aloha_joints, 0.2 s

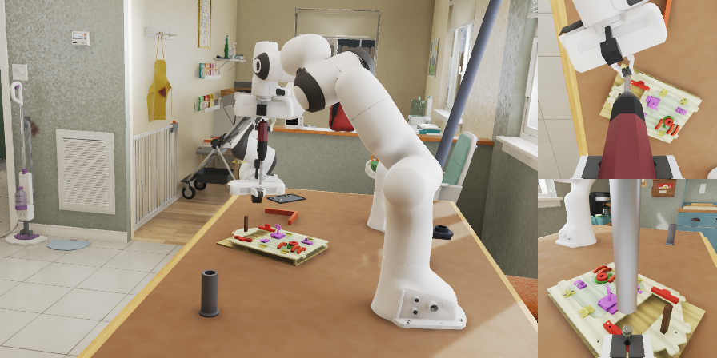R joints -21 38 19 119 59 86 28, 519 -185 130, -34 94 -9, 94 34 0, 2. L joints 17 37 49 72 -28 83 -27, 516 -178 368, 0 0 -100, -100 0 0, 34. Camera 208 1623 590, 15 -96 -22, -99 -16 4
[0.293, 0.654, 0.860, 1.251, -0.486, 1.441, -0.464, 0.43, -0.369, 0.666, 0.338, 2.072, 1.038, 1.503, 0.480, 0.02]

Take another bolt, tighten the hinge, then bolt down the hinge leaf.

[0.280, 0.647, 0.862, 1.285, -0.484, 1.418, -0.461, 0.00, -0.369, 0.666, 0.338, 2.072, 1.038, 1.503, 0.480, 0.01]
